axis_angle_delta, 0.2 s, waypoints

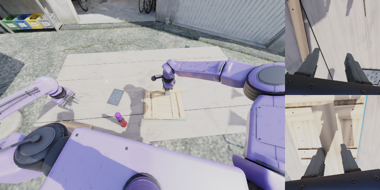R 511 -63 894, -4 -9 -100, 94 33 -6, 37. L 274 512 898, 0 1 -100, 99 -16 0, 58. Base. Camera 116 15 1467, 49 11 -86, 22 -97 0

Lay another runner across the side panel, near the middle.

right position: 0.0 -0.4 -0.7; rotation: 0.05 -0.03 -1.00 12.3; gripper: 2.7
left position: 0.0 0.0 0.0
base: 0.0 0.0 0.0
